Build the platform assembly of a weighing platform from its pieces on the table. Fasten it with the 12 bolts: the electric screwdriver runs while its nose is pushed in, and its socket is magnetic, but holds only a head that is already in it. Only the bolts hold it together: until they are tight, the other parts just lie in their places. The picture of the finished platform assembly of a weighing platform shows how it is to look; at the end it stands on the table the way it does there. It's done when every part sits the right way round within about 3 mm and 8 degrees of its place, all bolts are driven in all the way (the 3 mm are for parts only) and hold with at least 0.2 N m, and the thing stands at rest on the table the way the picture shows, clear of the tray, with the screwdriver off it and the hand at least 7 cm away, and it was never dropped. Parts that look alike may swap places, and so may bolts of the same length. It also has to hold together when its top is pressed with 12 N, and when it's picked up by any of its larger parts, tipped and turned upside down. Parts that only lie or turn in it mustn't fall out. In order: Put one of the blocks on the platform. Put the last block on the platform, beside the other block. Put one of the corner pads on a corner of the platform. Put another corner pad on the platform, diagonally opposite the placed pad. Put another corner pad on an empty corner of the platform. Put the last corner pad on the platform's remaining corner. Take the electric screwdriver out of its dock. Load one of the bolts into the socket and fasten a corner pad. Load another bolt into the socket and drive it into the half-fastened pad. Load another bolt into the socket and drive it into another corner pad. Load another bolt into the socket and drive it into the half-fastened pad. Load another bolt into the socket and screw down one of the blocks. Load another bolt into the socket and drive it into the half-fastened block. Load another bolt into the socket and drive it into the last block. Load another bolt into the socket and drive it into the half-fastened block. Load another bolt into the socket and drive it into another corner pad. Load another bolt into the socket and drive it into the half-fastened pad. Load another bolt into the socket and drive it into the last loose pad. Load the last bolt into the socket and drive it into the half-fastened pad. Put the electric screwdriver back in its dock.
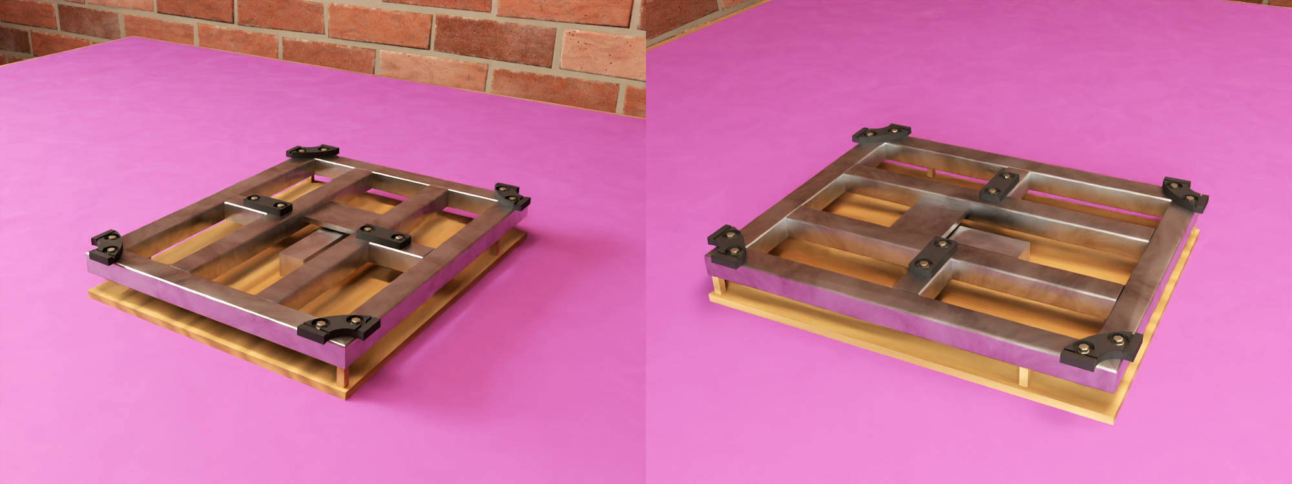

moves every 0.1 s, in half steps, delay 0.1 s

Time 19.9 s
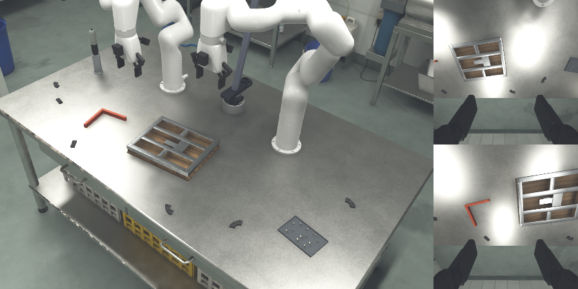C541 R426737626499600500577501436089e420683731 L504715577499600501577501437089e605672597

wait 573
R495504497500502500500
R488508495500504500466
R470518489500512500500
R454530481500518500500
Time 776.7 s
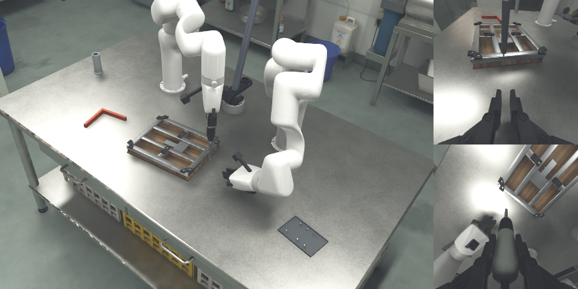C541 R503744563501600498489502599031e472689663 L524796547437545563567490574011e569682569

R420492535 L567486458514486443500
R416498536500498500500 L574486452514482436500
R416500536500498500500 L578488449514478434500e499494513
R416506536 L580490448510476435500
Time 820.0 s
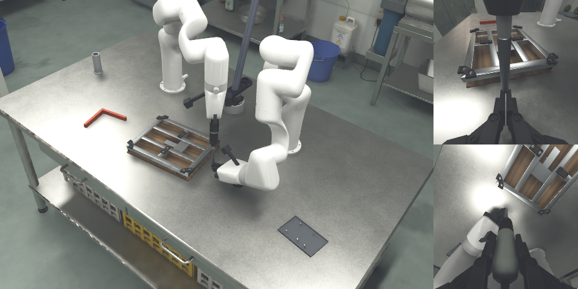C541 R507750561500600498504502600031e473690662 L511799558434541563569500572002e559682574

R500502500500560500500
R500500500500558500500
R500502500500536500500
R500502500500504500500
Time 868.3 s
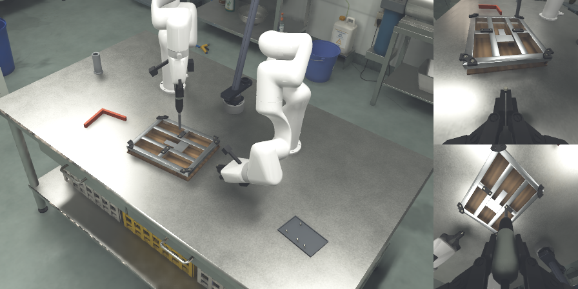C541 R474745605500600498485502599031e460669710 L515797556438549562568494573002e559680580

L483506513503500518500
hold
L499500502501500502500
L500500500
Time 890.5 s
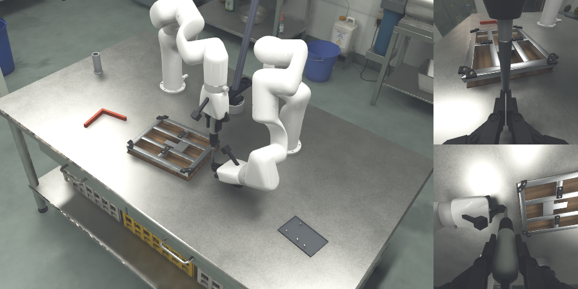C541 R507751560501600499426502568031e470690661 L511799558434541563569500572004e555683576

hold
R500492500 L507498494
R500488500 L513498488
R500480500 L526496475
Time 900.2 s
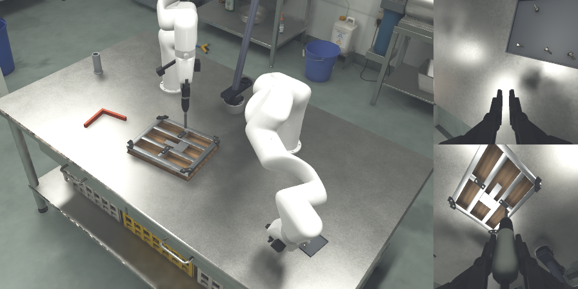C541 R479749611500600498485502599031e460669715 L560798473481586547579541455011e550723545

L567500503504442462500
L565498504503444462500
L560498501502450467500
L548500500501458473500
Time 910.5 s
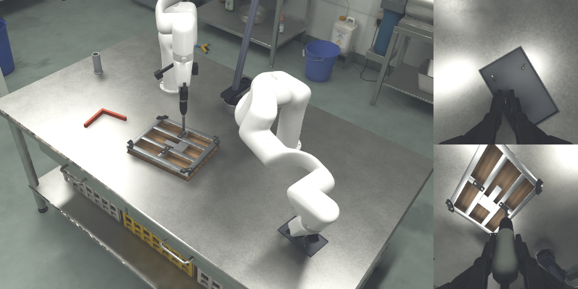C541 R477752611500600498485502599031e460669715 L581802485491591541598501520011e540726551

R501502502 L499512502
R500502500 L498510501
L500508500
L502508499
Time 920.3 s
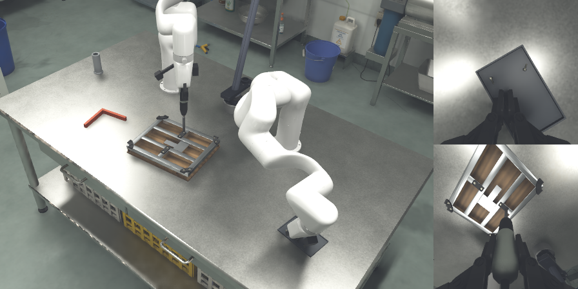C541 R478753611500600498485502599031e460669715 L581805485491591541598501521006e539727551

R500508500 L501496502
R500508500 L501484502499502502500
R500510500 L499474502496510507500
R500514500 L495472503493524512500
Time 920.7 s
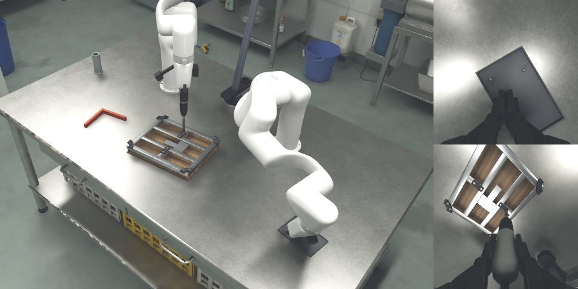C541 R478754611500600498485502599031e460669714 L581804485490591541598501520006e539726552

R498516501 L490480509490540517500e485482521
R499518502499500498500 L488486511486552524500
R499518502 L491492513482558527500
L489494513480562528500
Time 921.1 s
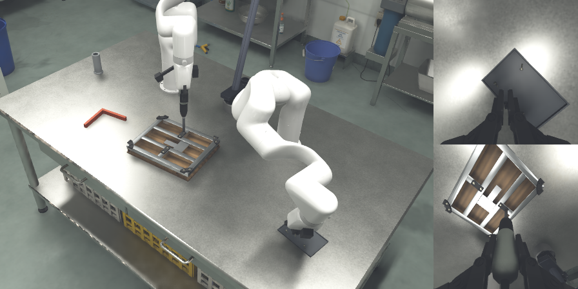C541 R477755610500600499485501599031e460669713 L579799487489592537599515492006e537721556

R501516504 L483496515482562525500e484474533
L488496516481562523500
R501518504 L488496516479564522500
L489496515476564521500e490470534
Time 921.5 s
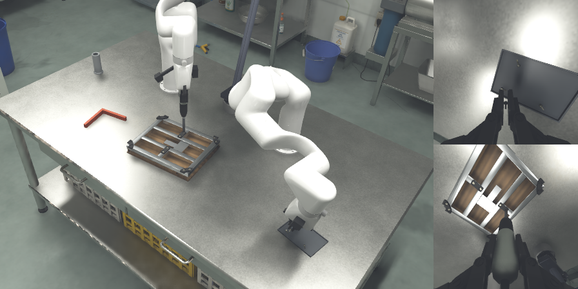C541 R477755611500600499485501599031e460669714 L576799490486595529579529446006e534714562

L489496515478564520500
L491496515478564518500
L489496515477564516500e496472532
L488498516477564514500
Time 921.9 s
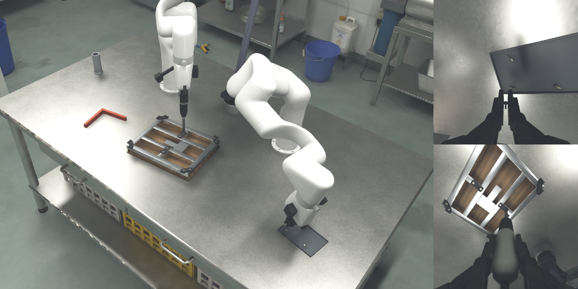C541 R477755610500600499485501599031e460669713 L574798492483596520539526412006e533707570

L489498513475564515500
L491500515474564513500e502472532
L489502515474566511500
L487502514475566508500
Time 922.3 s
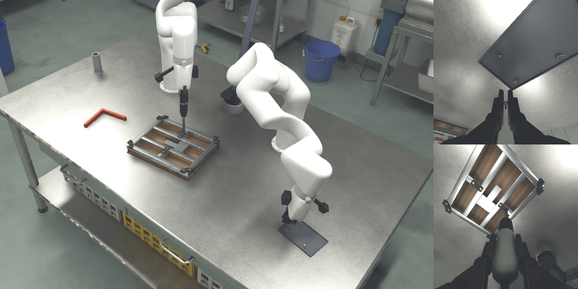C541 R477755611500600499485501599031e460669713 L571797496480597511490509401006e533701577

L491500515475564507500e506476531
R499516502 L488502516473564507500
L489504515472564505500
L489504515472564503500e510478530
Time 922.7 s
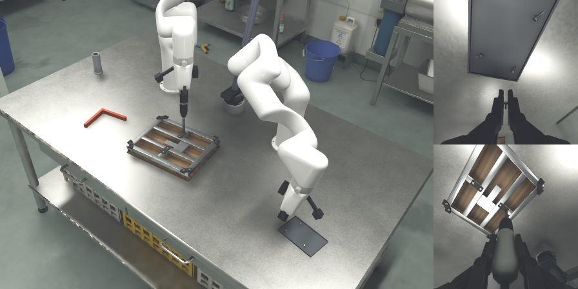C541 R477756610500600499485501599031e460669713 L568797499478597502444489418006e535695584

L487504514471564501500
L491506513471564499500
L489506515470566497500
R501514504 L488508518470564497500e513482526
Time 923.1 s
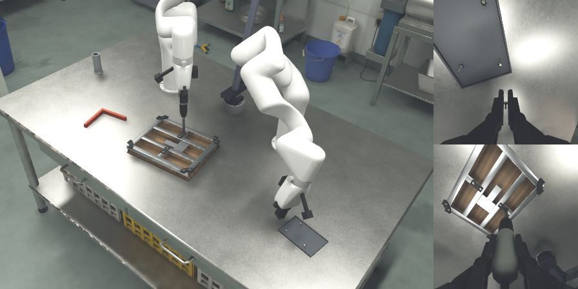C541 R477756610500600499485501599031e460669713 L566798502475597493413474458006e538690590

L489506515470562495500
L489508515469564494500
R501514502 L489508513469564492500
L489508513469562492500e511488518
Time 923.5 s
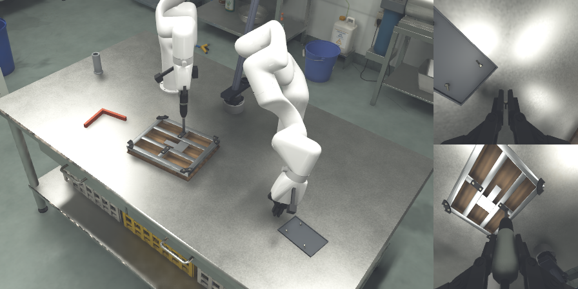C541 R477756611500600499485501599031e460669713 L563800506473595483404474511006e541686595

L489508513468562490500
L489508515468560488500
L489510513472552489500
L492512510479540491500
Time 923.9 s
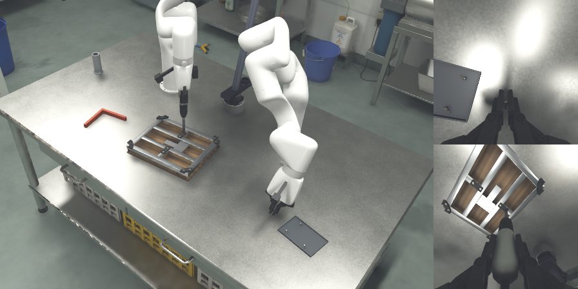C541 R477756610500600499485501599031e460669713 L561802509470592474419490557006e544683599

L496514507488526495500
R501512504 L499514502493512498500
L500512500
L500510500
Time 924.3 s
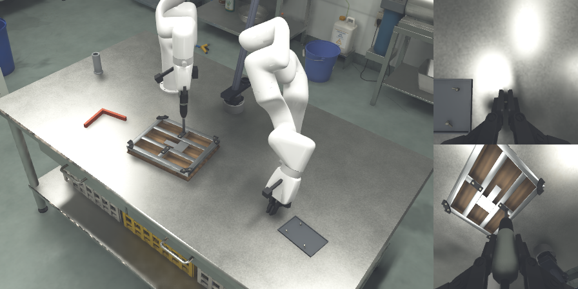C541 R477756611500600499485501599031e460669713 L560805511469590471433500574006e544683599

L499506498
L500504500
L500502500500502500506
R501514502 L500502500
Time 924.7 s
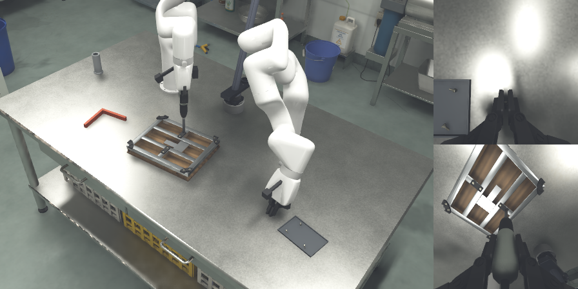C541 R477756611500600499485501599031e460669714 L560806511469590471432501574006e543684598

hold
hold
hold
hold
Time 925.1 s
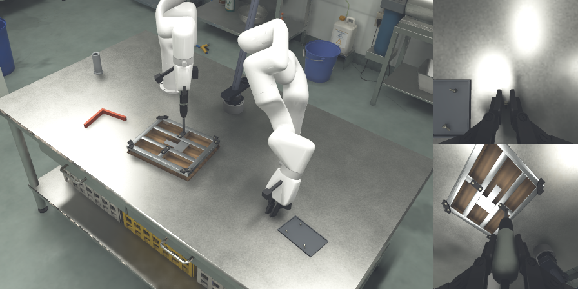C541 R477756610500600499485501599031e460669713 L560806511469590471433501574012e543684597

hold
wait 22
R499512502 L500500500
R499508502 L500496500502500499500
R501498502 L502488501503500497500
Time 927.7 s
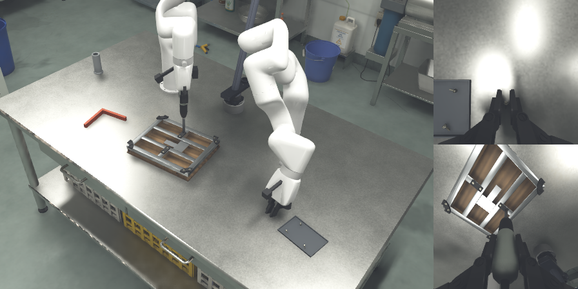C541 R477756610500600499485501599031e460669713 L560806511469590471433501574012e543684597

R501488502 L505480505508500490497
R501478502 L514478513518500481500e486506533
R498462501 L519478518525500471500
R498452501 L526482522535500460500
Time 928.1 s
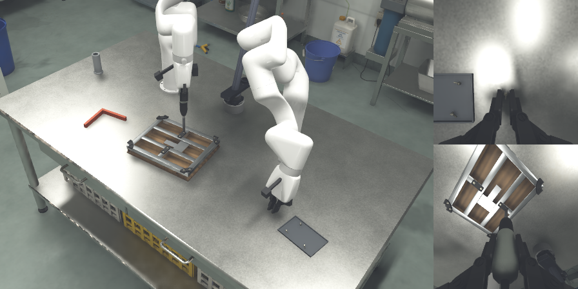C541 R477753611500600498485502599031e460669715 L562802513478596480433500574009e542684602

R501460502 L529488525538500457500
R502472499 L529492525537500459500e448552497
R499484498 L526496522530500465500
L518500514521500478500
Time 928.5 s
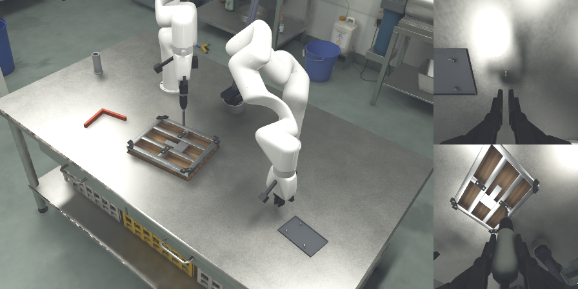C541 R477745611500600498485502599031e460669716 L568799518508600505434501575009e532693605

R500496500 L510500508513500488500
L505500505
L500500500501500498500
hold
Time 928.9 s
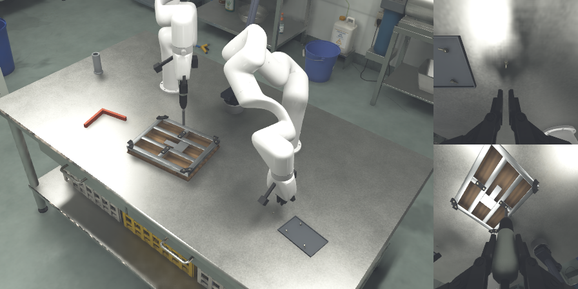C541 R477745611501600498485502599031e460669716 L570799520515598513434501575009e529696603

hold
hold
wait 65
L495502497
L490506494
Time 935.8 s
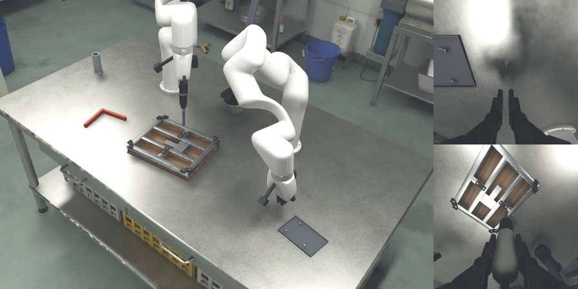C541 R477745611500600498485502599031e460669716 L570799520516598513433501575009e528697603

L482514486
L478518479
L478520479
L486520487
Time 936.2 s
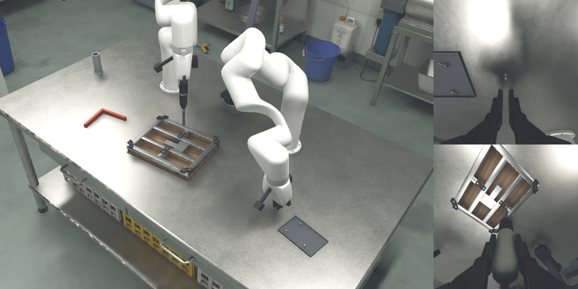C541 R477745611500600498485502599031e460669716 L566802516516598513434501575009e528698600

L492516494
L497512497498502501500
L499510498
L500508500
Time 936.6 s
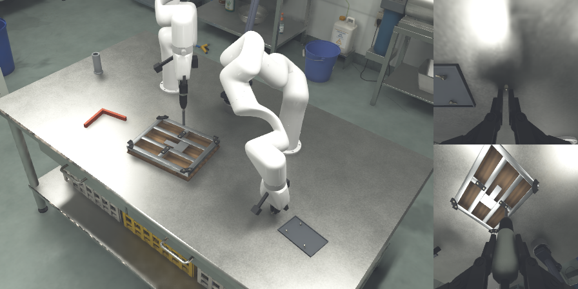C541 R477745611500600498485502599031e460669716 L564806515516598513434501575009e527700598

L500504500
L500504500
hold
hold
hold
L501504502500500500497
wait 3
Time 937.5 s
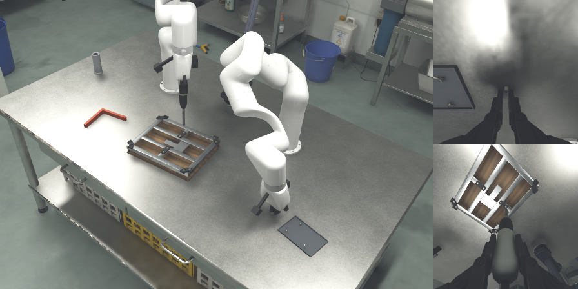C541 R477745611500600498485502599031e460669716 L564806515516598512434501575009e527700597

hold
L500504500500500500503
L500502500
Le494508500
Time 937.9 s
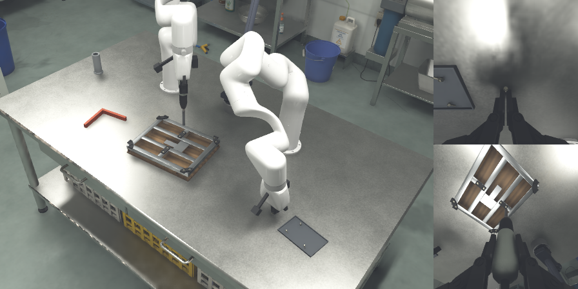C541 R477745611500600498485502599031e460669716 L564807515516598512434501575003e527700597

hold
hold
hold
hold
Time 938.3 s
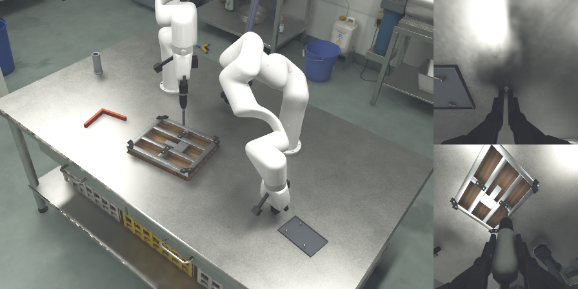C541 R477745611500600498485502599031e460669716 L565806515516598512434501575007e526700598

L499502502
L497500503
L497498503
hold
L502500499
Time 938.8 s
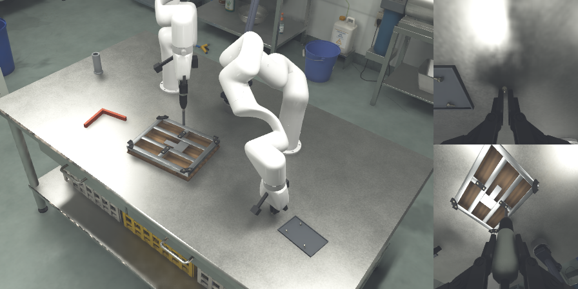C541 R477745611500600498485502599031e460669716 L564806515516598512434501575007e526700598

L502504499
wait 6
L500504500
L501506502
hold
L501506502502500499493
hold
hold
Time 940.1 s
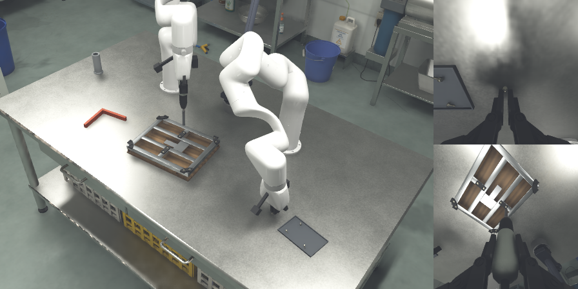C541 R477745611500600498485502599031e460669716 L564806515515598513434501575007e526700598

hold
hold
hold
hold
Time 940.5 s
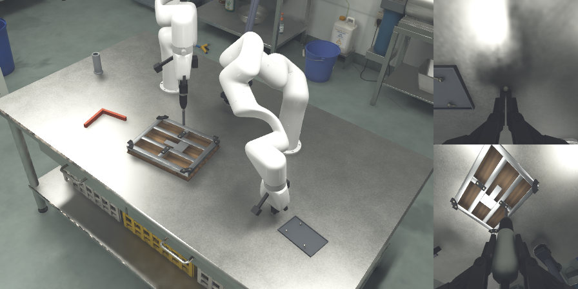C541 R477745611500600498485502599031e460669716 L564807515516598512434501575002e526700598

hold
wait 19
L499502502
L499496504
L497484505502502501500
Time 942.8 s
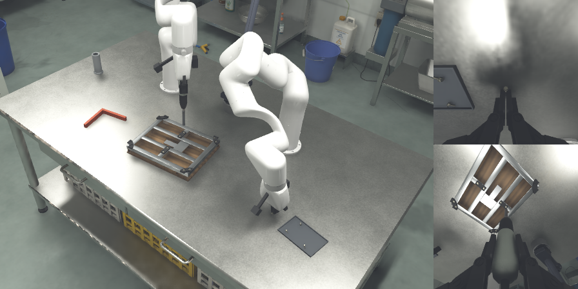C541 R477745611500600498485502599031e460669716 L564807515516598513434501575002e526700598

L489470507504508507500
L476466519510518516500
L462470530517528525500
L451474542523536533500e546452494
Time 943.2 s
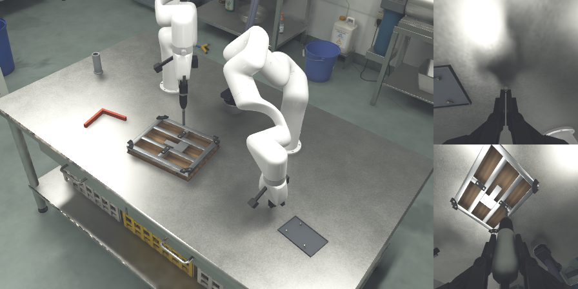C541 R477745611501600498485502599031e460669716 L561801518509598517442492581002e530695600

L440476549525542541500
L435480550523544548500
L435484550519544551500e558458479
L431486553516544554500
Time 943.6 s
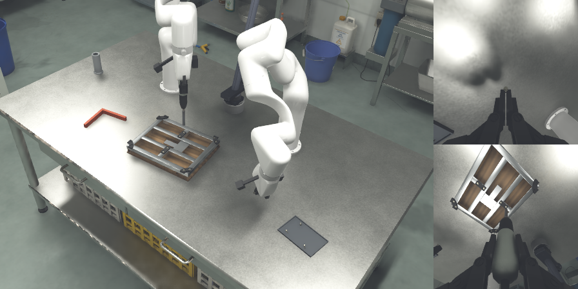C541 R477745611501600498485502599031e460669716 L548796529486593533477464590002e542685598

L429490554514542554500
L433496553511540557500e534486471
L433500553507536558500
L435504552504532561500
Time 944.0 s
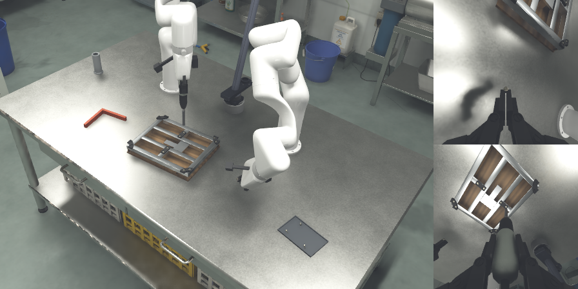C541 R477745611500600498485502599031e460669716 L533794540464579549523456587002e552679593

L435508552500530564500e492512471
L437512553498528565500
L439514551496524563500
L447514543494516557500
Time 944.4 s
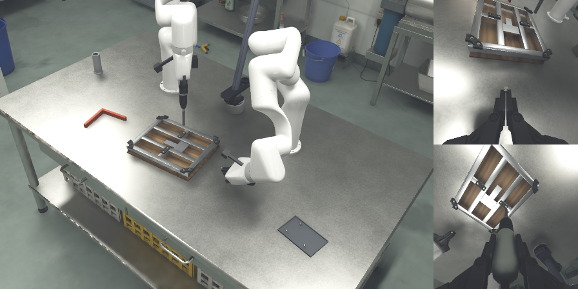C541 R477745611500600498485502599031e460669716 L519796552444557560559477577002e551681586

L458514538494512547500
L475512523497506530500e479522483
L487508512500504515500
L495504503500502506500
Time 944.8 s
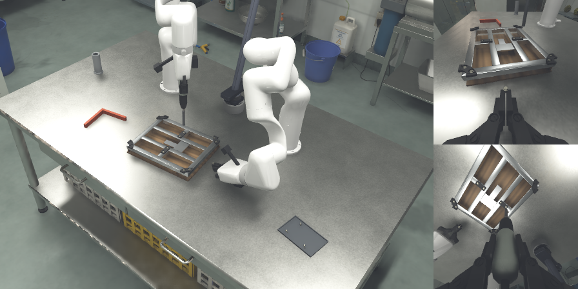C541 R477745611500600498485502599031e460669716 L512798558434541563569499572002e547686580

hold
hold
hold
L500500500
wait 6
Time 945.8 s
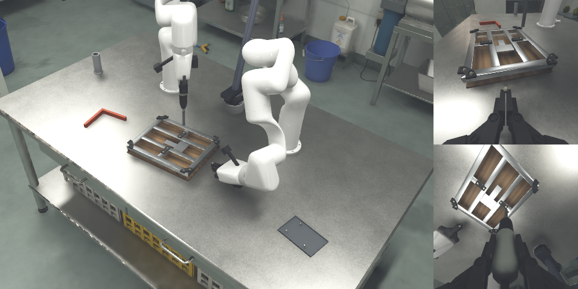C541 R477745611500600498485502599031e460669716 L511799558434540564569500572002e546687580

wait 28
R503498495500498500500
R507496488500496500500
R520492472500490500500
R532486455500482500500
R540484438500476500500
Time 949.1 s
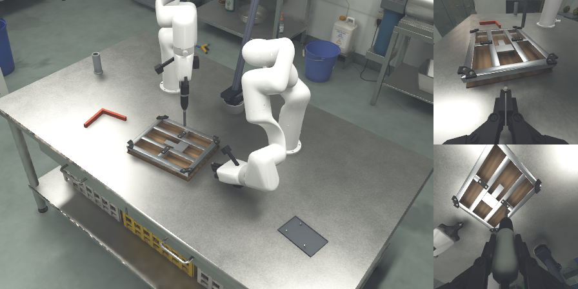C541 R479744608501600498481502598031e461669713 L511799558434540564569500572002e546687580

R543486429500474500500
R550490423500472500500
R551494425498472501500
R551498425498472501500
